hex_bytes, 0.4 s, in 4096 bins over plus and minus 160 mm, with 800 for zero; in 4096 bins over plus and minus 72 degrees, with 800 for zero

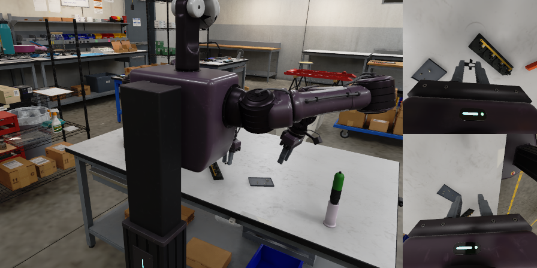R 342 504 1076, -24 96 15, -65 -4 -76, 36. L 138 624 1295, -3 100 5, -69 -6 72, 24. Base. Camera 719, 1 35 94, 100 -2 0

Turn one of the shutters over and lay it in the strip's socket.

9C480673F809975663AC57D481A8FA6E7834722E43800800800
